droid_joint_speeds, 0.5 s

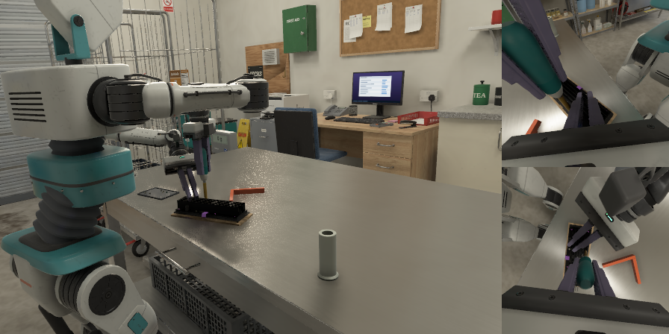R joints 88 29 -89 106 -92 91 -24, 419 -86 151, 0 0 -100, 98 18 0, 30. L joints 63 24 -85 83 -64 61 -78, 375 -66 68, -38 -67 -64, -86 50 -1, 12. Torso joints 353. Base. Camera -490 -983 472, 77 59 -25, 59 -80 -6

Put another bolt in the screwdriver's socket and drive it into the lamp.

[0.00, 0.00, 0.00, 0.00, 0.00, 0.00, 0.00, 1.00, 0.00, 0.00, 0.00, 0.00, 0.00, 0.00, 0.00, 0.91, 0.000, 0.000, 0.000, 0.000]
